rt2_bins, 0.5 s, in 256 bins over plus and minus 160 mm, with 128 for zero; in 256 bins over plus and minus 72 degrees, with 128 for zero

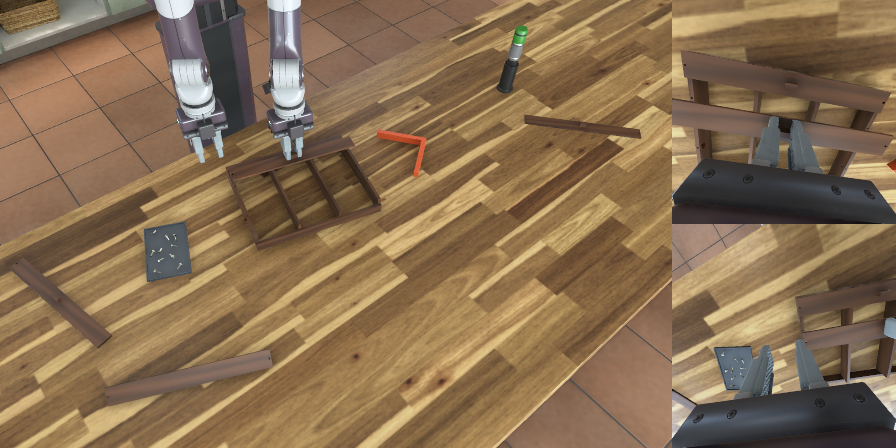R 368 -272 152, 0 1 -100, 26 97 1, 32. L 431 -93 98, 0 0 -100, 26 96 0, 17. Base. Camera 1257 -628 1022, -49 40 -77, 62 78 1

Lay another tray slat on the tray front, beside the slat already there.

0 128 128 128 128 128 128 169 124 131 101 128 128 128 255 128 128 128
